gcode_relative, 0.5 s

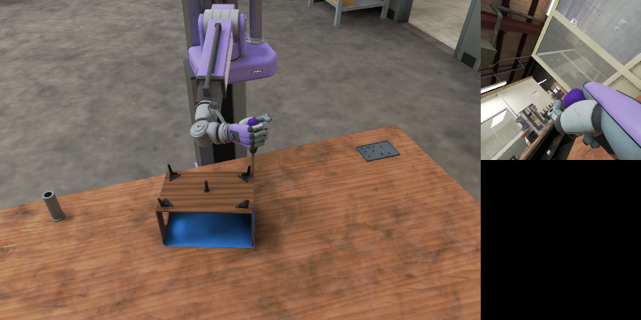R 656 -10 357, 2 99 11, 96 -5 27, 0, tips 36 65 102, 19 31 74, 6 29 74, -8 26 70, -21 27 70. Base. Camera 1567 -364 1031, -74 20 -64, 29 96 -3

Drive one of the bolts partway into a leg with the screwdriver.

G91 G1 X-1.9 Y0.9 Z-0.4
M100 (middle) 0.2 -1.0 0.0
